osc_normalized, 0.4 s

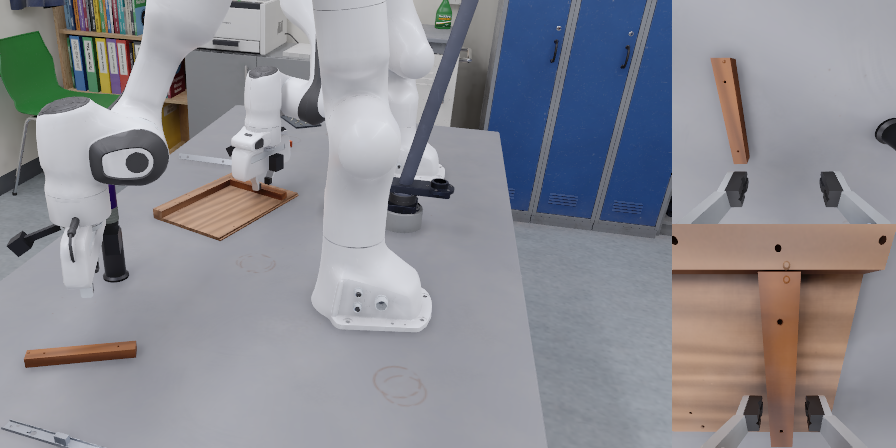R 360 -65 36, 1 0 -100, -33 -94 0, 36. L 455 561 105, 0 0 -100, 40 -92 0, 60. Camera -71 1325 632, 15 -89 -44, -98 -19 5

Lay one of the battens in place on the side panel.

[0.123, -0.100, 0.247, -0.003, 0.000, -0.252, -0.12, 0.000, 0.000, 0.000, 0.000, 0.000, 0.000, -0.51]
